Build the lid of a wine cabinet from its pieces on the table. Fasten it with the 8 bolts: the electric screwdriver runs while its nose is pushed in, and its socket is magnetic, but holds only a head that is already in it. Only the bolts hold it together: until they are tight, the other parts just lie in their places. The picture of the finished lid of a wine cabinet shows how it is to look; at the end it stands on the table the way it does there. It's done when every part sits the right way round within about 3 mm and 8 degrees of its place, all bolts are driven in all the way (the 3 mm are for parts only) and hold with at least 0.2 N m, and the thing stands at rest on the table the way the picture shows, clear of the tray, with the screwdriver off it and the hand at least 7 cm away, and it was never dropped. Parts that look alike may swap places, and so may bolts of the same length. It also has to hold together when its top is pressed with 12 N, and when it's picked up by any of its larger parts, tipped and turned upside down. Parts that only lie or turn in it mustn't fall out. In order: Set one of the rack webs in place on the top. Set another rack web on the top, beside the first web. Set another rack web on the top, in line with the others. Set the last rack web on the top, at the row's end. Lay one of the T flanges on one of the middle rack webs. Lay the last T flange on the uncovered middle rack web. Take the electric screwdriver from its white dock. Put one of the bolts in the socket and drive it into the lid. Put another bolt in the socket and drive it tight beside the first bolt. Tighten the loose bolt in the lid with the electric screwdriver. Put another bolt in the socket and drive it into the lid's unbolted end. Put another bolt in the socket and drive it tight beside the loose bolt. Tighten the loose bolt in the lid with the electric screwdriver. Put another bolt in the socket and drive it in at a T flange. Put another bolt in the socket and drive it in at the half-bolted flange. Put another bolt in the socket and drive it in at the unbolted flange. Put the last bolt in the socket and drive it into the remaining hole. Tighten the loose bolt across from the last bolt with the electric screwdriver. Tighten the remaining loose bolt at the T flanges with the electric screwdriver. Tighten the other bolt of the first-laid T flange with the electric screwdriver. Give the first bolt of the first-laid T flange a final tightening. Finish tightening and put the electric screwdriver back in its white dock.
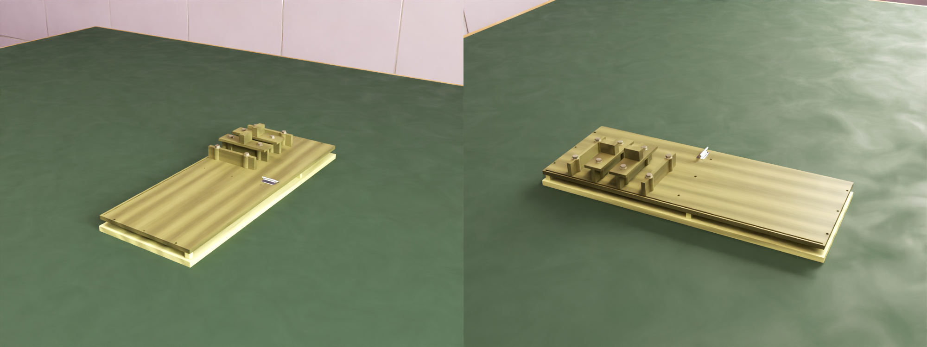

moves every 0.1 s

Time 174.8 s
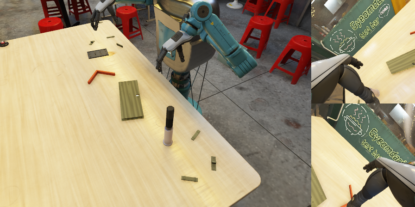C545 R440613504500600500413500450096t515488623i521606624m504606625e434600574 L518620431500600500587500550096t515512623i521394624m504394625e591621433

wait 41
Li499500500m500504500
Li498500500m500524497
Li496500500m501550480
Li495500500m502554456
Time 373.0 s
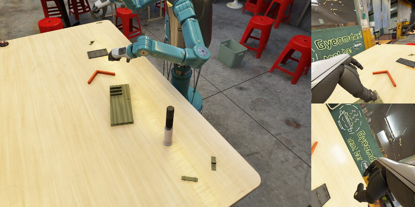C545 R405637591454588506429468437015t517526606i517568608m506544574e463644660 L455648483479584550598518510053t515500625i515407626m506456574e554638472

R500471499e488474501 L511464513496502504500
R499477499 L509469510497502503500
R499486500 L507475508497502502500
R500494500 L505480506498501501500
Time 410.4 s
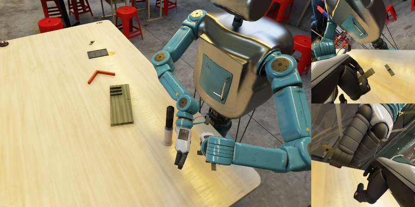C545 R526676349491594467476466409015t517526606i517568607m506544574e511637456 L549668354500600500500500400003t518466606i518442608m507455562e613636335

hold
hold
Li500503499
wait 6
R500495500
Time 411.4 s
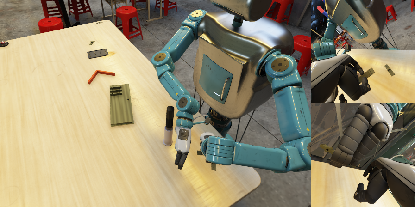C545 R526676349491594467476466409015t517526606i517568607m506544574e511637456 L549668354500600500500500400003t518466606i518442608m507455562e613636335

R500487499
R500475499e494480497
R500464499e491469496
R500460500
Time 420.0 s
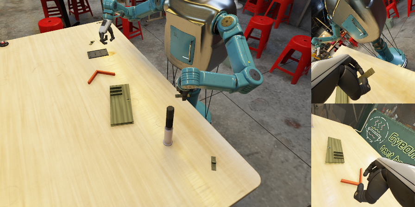C545 R427661549515598490443500418015t517526606i517568607m506544574e459648631 L533668435500600500519500402003t518466606i518442607m507455562e599636428

B486428520
B486428520
B486428520
B486428520
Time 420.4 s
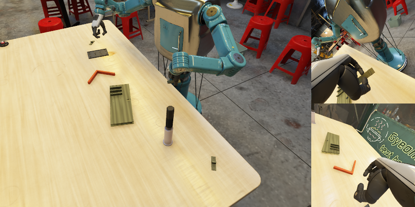C545 R412661568515598491449500414015t517526606i517568607m506544574e439648652 L524668461500600500525500403003t518466606i518442607m507455562e590636459

B486429519
B486430519
B486432519
B487434518
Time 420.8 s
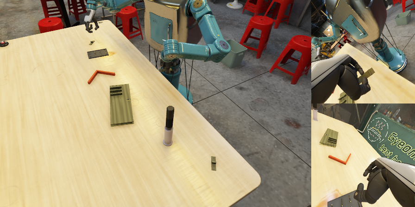C545 R395661586516598492454500411015t517526606i517568607m506544574e417648672 L514668486500600500530500405003t518466606i518442607m507455562e580636488

B487436517
B488438517
B488442516
B489445515
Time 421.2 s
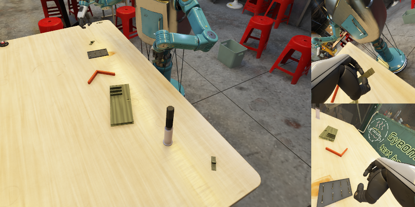C545 R380661602516598493458500409015t517526606i517568607m506544574e398648688 L504667508500600500535500406003t518466606i518442607m507455562e570636512

B490448514
B490452513
B491456512
B492460511
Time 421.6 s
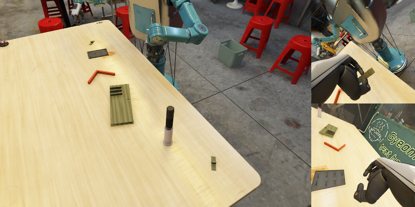C545 R368661613516598493462500407015t517526606i517568607m506544574e382648700 L495667524500600500539500408003t518466606i518442607m507455562e561636532

B493465510
B493470508
B494474507
B496479506
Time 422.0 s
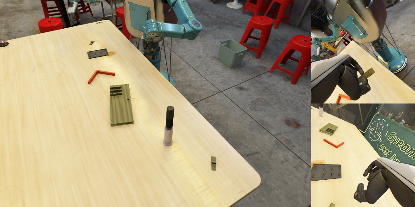C545 R360661620516598494464500407015t517526606i517568607m506544574e371648708 L489668535500600500541500409003t518466606i518442607m507455562e555636544

B497484505
B498489503
B498494502
hold
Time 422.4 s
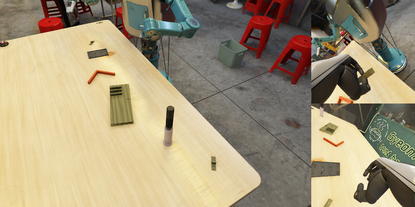C545 R356661623517598494466500406015t517526606i517568607m506544574e367648710 L487667539500600500542500409003t518466606i518442607m507455562e552636549

hold
hold
hold
hold
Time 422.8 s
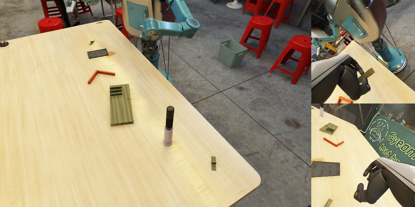C545 R357661622517598494466500406015t517526606i517568607m506544574e367648710 L487668539500600500542500409003t518466606i518442607m507455562e553636549

hold
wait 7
L497501499500499500500
L491504498500498500500
L481508496500495500500
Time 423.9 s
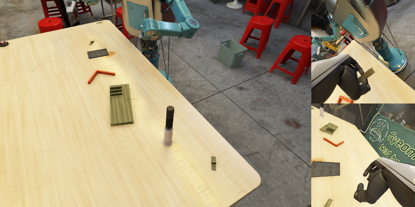C545 R357661622516598494466500406015t517526606i517568607m506544574e367648710 L485668538500600500543500410003t518466606i518442607m507455562e551637548

L469512493500491500500
L459515491500487500500
L452517490500485500500
L449518489499483500500
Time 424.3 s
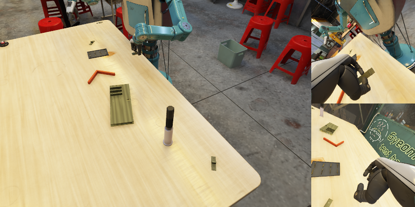C545 R357661622516598494466500406015t517526606i517568607m506544574e367648710 L470674535500600501558501418003t518466606i518442607m507455562e540641547

L449518489499481500500
L450517490499480501500
L451516491499480501500
L453515491499480501500
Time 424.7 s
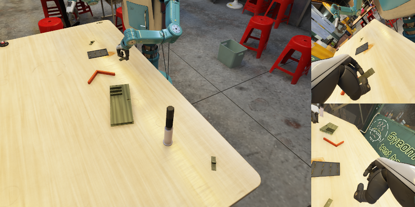C545 R357661622516598494466500406015t517526606i517568607m506544574e367648710 L449681531500600501577500437003t518466606i518442607m507455562e526644547

L456516491499480500500
L460518491499480500500
L462519491499480501500
L467521492499481501500
